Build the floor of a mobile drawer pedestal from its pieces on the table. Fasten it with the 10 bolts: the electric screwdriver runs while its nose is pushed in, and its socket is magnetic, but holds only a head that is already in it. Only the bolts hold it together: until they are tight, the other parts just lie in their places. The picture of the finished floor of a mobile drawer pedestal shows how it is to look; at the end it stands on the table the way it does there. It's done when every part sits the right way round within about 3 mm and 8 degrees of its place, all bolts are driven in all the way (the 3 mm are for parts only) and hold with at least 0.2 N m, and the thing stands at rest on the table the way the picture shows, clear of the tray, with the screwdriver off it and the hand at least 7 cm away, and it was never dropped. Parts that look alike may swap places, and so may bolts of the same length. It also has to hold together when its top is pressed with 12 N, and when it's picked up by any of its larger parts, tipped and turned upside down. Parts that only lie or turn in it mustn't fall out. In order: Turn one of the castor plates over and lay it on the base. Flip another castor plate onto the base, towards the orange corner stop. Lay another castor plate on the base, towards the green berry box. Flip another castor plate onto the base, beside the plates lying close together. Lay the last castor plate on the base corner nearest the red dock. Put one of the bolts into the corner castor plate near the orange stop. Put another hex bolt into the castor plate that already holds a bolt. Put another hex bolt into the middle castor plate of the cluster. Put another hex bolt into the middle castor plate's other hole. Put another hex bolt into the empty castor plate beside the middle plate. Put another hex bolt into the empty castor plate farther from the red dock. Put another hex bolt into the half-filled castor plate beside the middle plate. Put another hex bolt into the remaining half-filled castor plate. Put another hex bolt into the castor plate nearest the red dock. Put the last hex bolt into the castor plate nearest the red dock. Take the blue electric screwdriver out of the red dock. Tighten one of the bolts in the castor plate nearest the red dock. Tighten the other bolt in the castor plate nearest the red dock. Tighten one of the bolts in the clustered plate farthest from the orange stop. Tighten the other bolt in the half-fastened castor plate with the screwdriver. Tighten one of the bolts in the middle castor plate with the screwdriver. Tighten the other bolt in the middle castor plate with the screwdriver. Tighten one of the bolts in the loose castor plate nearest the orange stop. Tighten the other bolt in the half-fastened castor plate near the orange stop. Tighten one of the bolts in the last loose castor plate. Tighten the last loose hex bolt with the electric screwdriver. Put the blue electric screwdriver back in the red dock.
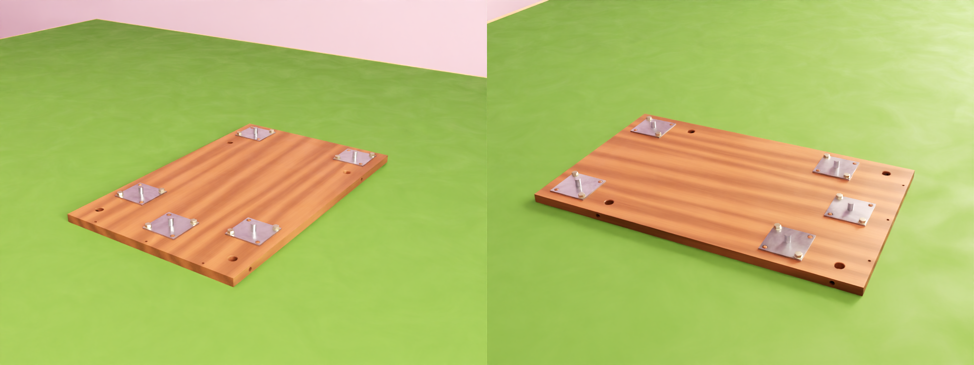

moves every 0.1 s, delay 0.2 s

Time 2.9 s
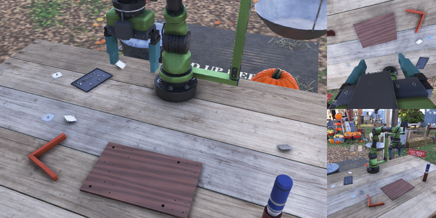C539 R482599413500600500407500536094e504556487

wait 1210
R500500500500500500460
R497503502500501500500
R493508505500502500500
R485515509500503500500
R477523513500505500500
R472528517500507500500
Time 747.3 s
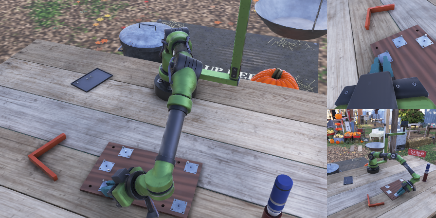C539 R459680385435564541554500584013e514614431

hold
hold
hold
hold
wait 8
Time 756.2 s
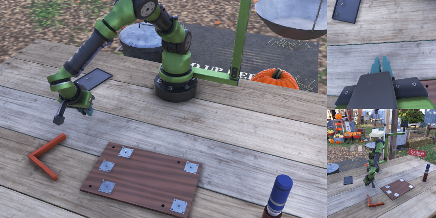C539 R433674463513588546596500472011e484577458

R485500542495522503500
R484500544495522504500
R484501546495522504500
R484501546495521505500
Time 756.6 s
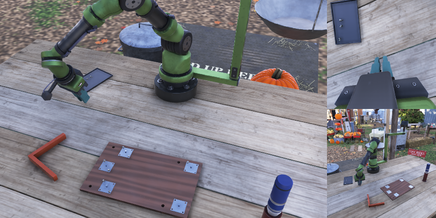C539 R426674481522592532582500443011e476574466

R484501546496521505500
R483501546496522505500
R484502545497521505500e481503525
R486501544497520506500
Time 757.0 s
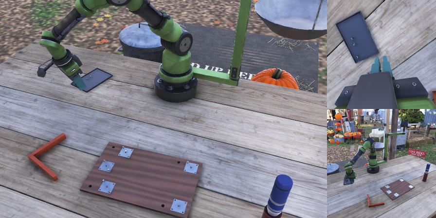C539 R419675501524595518560500420011e468574475

R489504535498517505500
R492510523499512504500
R495513511500506502500
R498511503
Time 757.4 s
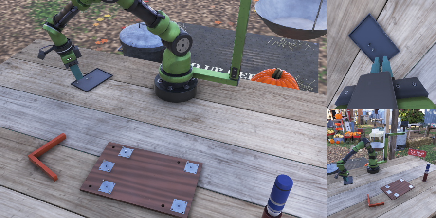C539 R414676518521598508536500407011e460576484

R499507500
R500503500500500500500
hold
hold
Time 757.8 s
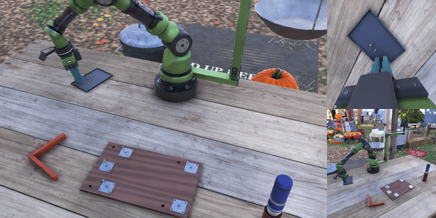C539 R413680520520598507533500406011e457578485

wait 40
R501501499500501500500
R501504499500502500500
R501507499
R501507500
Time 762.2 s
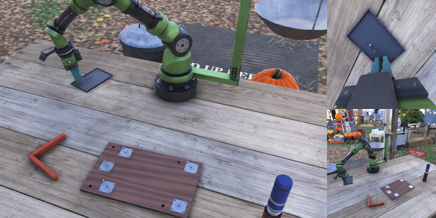C539 R413681519520598507532500405011e457578485

R500505501
R500503501
R500502500
hold
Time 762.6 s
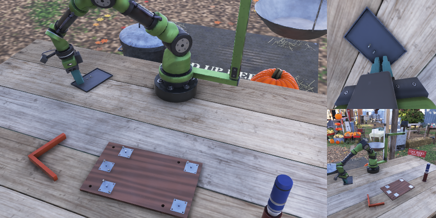C539 R413683519520598507531500405011e456580485

R500501499500500500497
hold
hold
hold
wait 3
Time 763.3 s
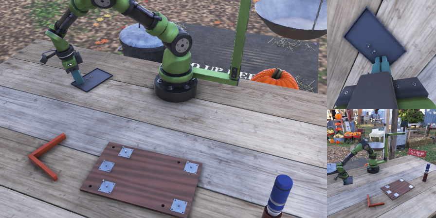C539 R413683519520598507531500405007e456580485

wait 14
R500500500
R500495500
R501488498500498500500
R504480489500492500500
R509479480500484500500
R513487470500474500500
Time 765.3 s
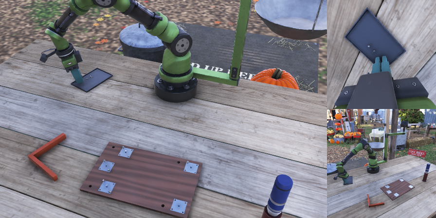C539 R413681519520598507532500405007e457578485

R516496463500468500500
R518499460500465500500
R518499459500465500500
R517498459500465500500
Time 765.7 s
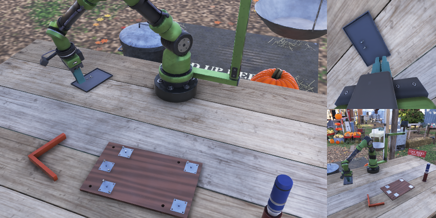C539 R418675507516598513562500422007e468571481

R517497458500465499500
R518498458500466499500
R519499458500466500500
R518499458500465500500
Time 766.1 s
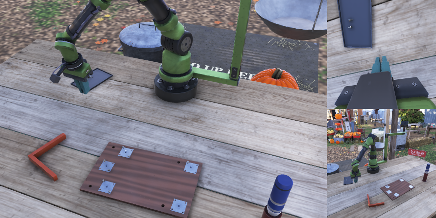C539 R426674489507598520593501463007e479566478

R518500458500465500500
R518502458500466499500
R517502457499466499500
R517502455499466500500e508499498
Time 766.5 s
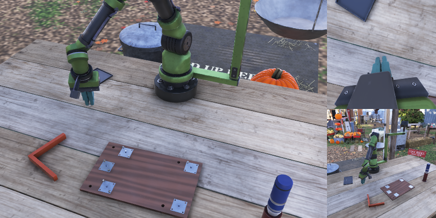C539 R434674471496598521599501514007e488563476

R518501455500465500500
R517500454500465500500
R517500455500466500500
R516501456500467500500
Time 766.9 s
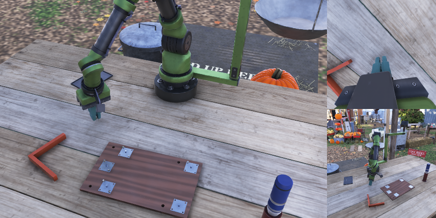C539 R441675452487598517579500561007e492562475

R515503460499470499500
R512509471499478499500
R507513481499487500500
R503513491500494500500
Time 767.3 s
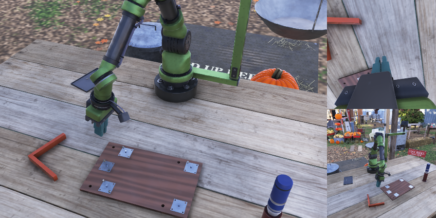C539 R448675434481598509542500591007e494564471

R501508496
R500504499
hold
hold
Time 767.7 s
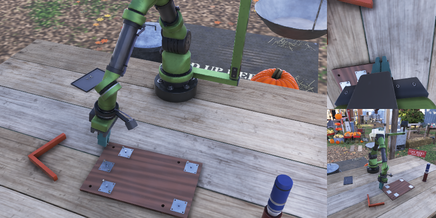C539 R450680429480598506530500595007e493566467

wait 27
R500501500
R499503500500501500500
R499504501
R500504501
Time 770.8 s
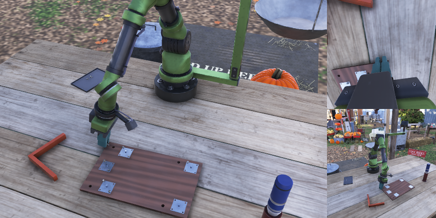C539 R450681428480598506530500595007e493566466

R501504501500501500510
hold
hold
hold
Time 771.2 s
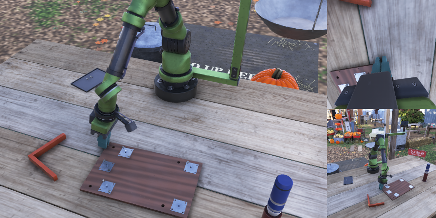C539 R450682429480598506532500595007e493567466

hold
R500501501
hold
R500499501499500497500
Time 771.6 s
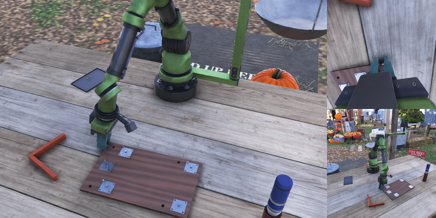C539 R450682429480598506532500595016e493567465

R500498500498499492500
R500499500495500485500
R500502500493500478500
R500503499491500474500
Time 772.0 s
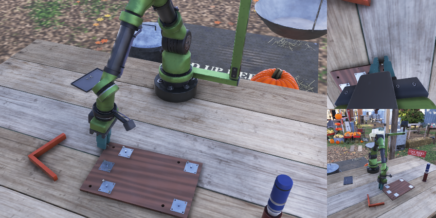C539 R450682429485599505531500595017e490567467

R500502498491499474500
R500501499492499478500
R500500499494500483500
R501500500496500489500
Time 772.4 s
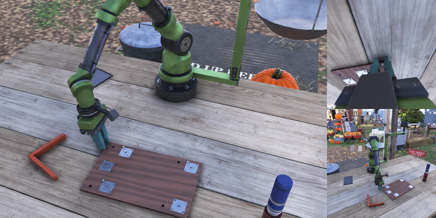C539 R450683429520598494531500595017e474571473

R501500500498500493500
R500500500499500497500
hold
hold
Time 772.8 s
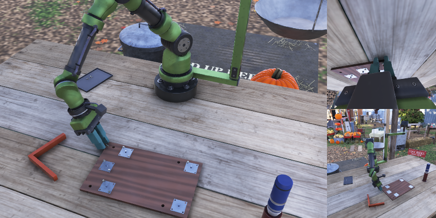C539 R450683428537592488531500595017e466575476

hold
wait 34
R501502501
R501503501501501501500
hold
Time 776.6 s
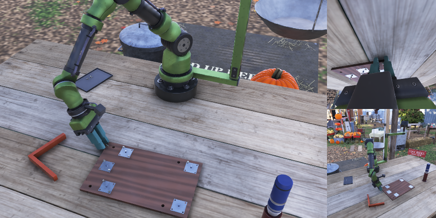C539 R450683428538592487531500595017e466575476

R500501500
R500501501
R500502501
hold
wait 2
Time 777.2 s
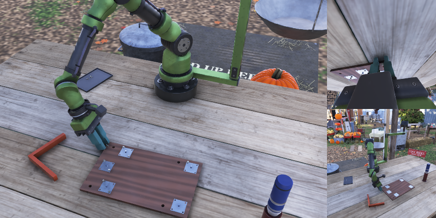C539 R450683429537592488532500595017e466575475

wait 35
R500501500500500500491
hold
hold
hold
R500501500
R500501500500500500497
hold
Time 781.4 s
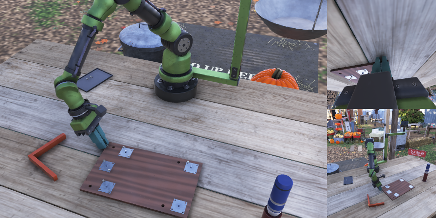C539 R450683429537592488532500595007e466575476

hold
hold
hold
hold
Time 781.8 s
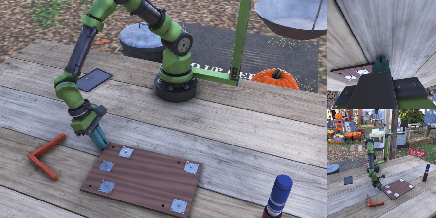C539 R450683429537592488532500595006e466575475

hold
hold
hold
hold
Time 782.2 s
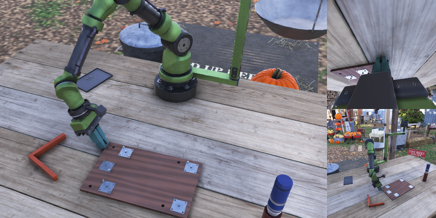C539 R450683429537592488532500595006e466575475

R500501500500500500504
hold
hold
hold
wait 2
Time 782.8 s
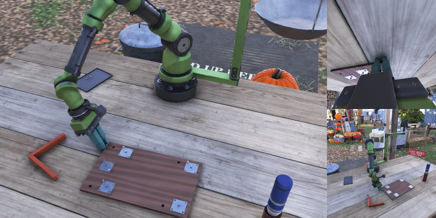C539 R450683429537592488532500595010e466575475

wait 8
R500501500500500500503
R500501500500500500503
R500501500500500500503
R500501500500500500503
R501501501500500500495
hold
hold
hold
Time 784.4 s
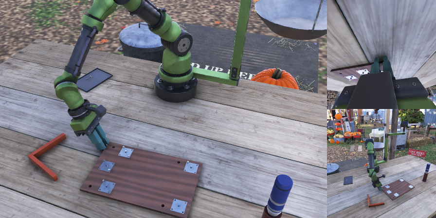C539 R450683429537592487532500595013e466575476

hold
R500501499500500500497
hold
hold
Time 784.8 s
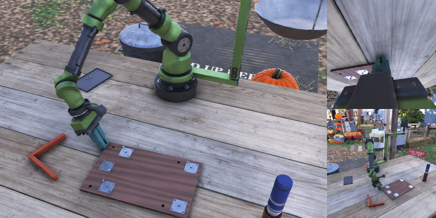C539 R450683429537592488532500595007e467575476

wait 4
R500501500500500500504
hold
hold
hold
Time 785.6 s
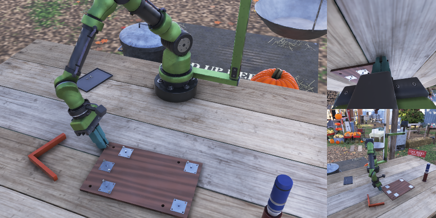C539 R450683429537592488532500595006e466575476

hold
hold
hold
hold
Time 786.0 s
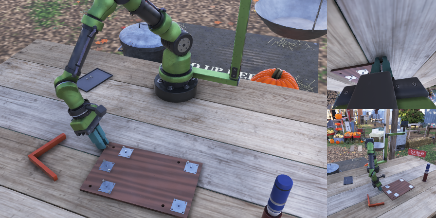C539 R450683429537592487532500595010e466575476

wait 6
R501501500500500500503
R501501500500500500503
R501501500500500500503
R501501500500500500503
R501501500500500500495
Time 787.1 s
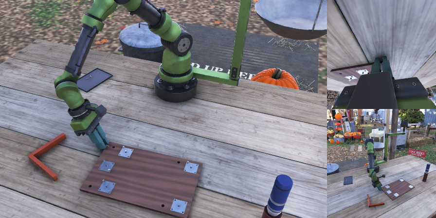C539 R450683429536592487532500595010e467575476

hold
hold
hold
hold
R500501500500500499497
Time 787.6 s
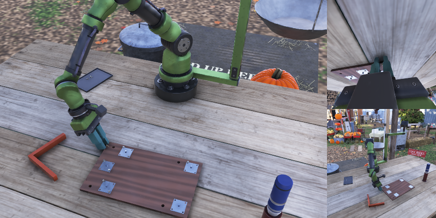C539 R450683429536592487532500595013e467575476

hold
hold
hold
hold
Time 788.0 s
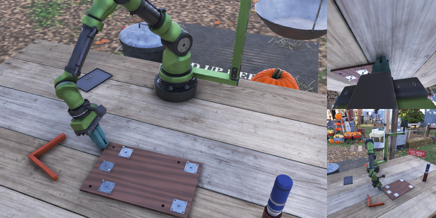C539 R450683429537592487532500595006e466575476

hold
hold
hold
hold
hold
R500501500500500500505
R500501500500500500504
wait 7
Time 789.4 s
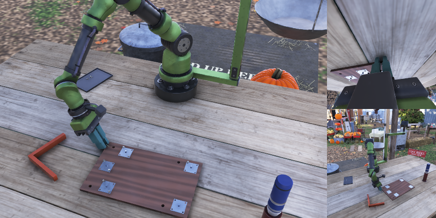C539 R450683429537592488532500595010e466575476

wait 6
R500501500500500500503
R500501500500500500503
R500501500500500500503
R500501500500500500503
R500501499500500501496
hold
hold
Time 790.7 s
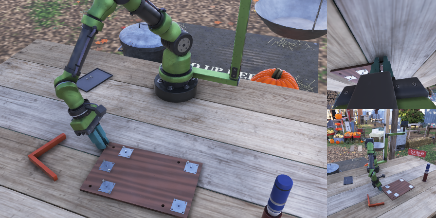C539 R450683429537592488532500595012e466575476

R500501499499500500504
hold
R500501500500500500497
hold
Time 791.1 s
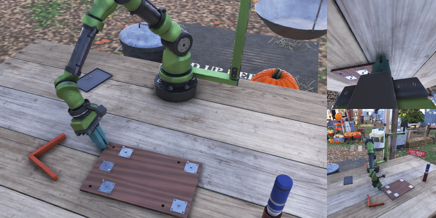C539 R450683429536592487532500595007e467575476

hold
R501501500500500500509
hold
hold
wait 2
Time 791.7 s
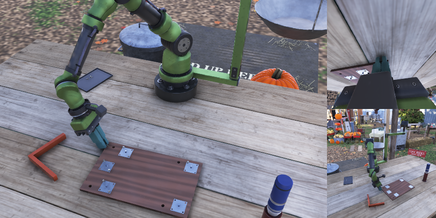C539 R450683429536592488532500595006e467575475

hold
hold
R501497500
R502491499
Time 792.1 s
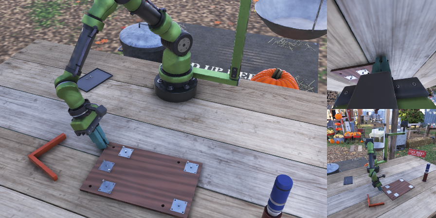C539 R450683429536592488532500595007e467575475

R510487495501499504500
R521486490503498509500
R533489486505498514500
R540493484505498517500
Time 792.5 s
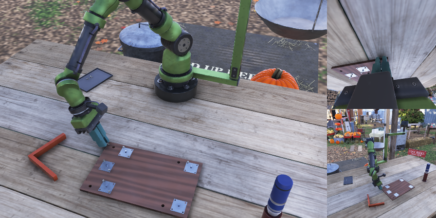C539 R452680428535593488532500595007e470572476

R544497482505497518500
R544498481506497518500
R544499481506497519500
R544499482505497519500e540499487
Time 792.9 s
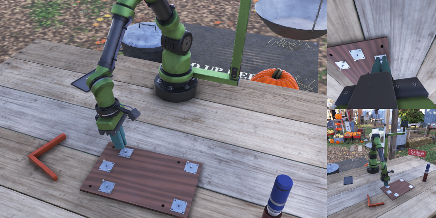C539 R468677421513599496528500596007e487565472

R545498482504498518500
R546497480504498518500
R546497480504498518500
R545497482504497518500
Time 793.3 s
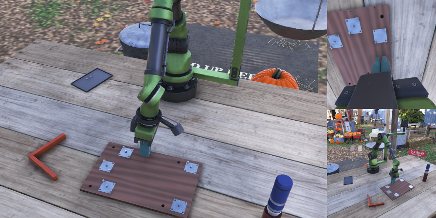C539 R487677414485599503524500597007e505565466

R544497484504497518500
R543499484504498518500
R537500486503498515500
R529501489502498512500
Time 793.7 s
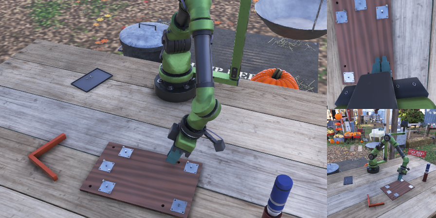C539 R506675406459591508520500598007e523571459

R517504493501499507500
R507509497
R500508499
hold
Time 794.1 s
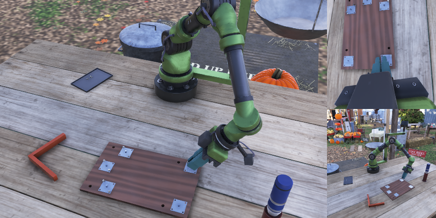C539 R519676401443582510518500598007e536579454

hold
hold
hold
hold
hold
